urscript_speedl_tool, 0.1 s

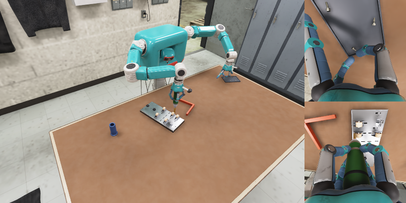R 158 722 885, -3 100 -1, -100 -3 -6, 28, tips 0 -21 122, 22 0 122, 0 20 123, -19 0 122. L 690 869 1399, -1 100 0, 45 0 -89, 10, tips 0 12 111, 95 0 110, 0 -11 111, -96 0 108. Base. Camera 895, 0 65 76, 100 0 0

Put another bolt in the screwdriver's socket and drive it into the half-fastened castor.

speedl(in_tool([0.000, -0.004, 0.010, 0.00, 0.00, 0.00]), a=5) # right
rq_move(229) # right
set_thumb([0.000, 0.000, 0.000]) # right
set_index([0.000, 0.000, 0.000]) # right
set_middle([0.000, 0.000, 0.000]) # right
set_ring([0.000, 0.000, 0.000]) # right
speedl(in_tool([0.000, 0.000, 0.000, 0.00, 0.00, 0.00]), a=5) # left
rq_move(235) # left
set_thumb([0.000, 0.000, 0.000]) # left
set_index([0.000, 0.000, 0.000]) # left
set_middle([0.000, 0.000, 0.000]) # left
set_ring([0.000, 0.000, 0.000]) # left
set_base([0.000, 0.000, 0.00])
